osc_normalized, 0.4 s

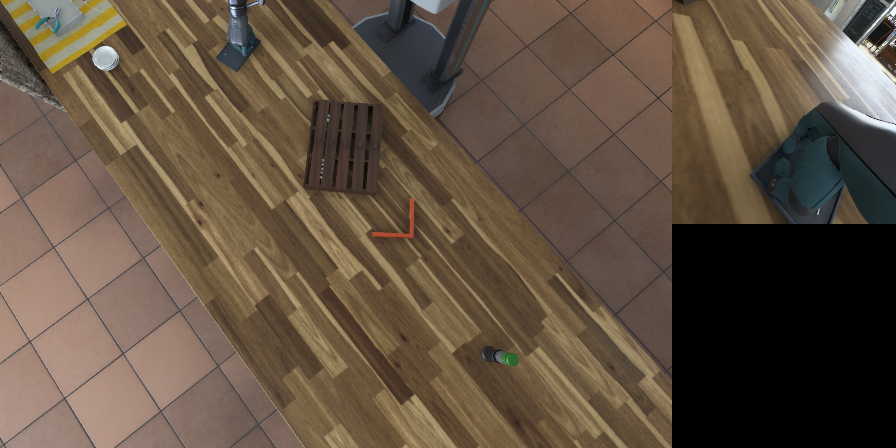R 599 -178 -2, -16 7 -98, 80 59 -9, 0, tips 18 36 104, 19 59 103, 6 36 87, -9 31 78, -18 32 70. Base. Camera 926 781 1434, -11 -17 -98, -79 61 -2

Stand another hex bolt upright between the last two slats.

[0.003, -0.003, -0.008, 0.000, 0.000, 0.000, 1.00, 0.000, 0.035, -0.014, 0.001, -0.029, -0.019, 0.001, -0.015, -0.034, 0.000, -0.008, -0.030, 0.013, -0.007, -0.033, 0.000, 0.000, 0.000]
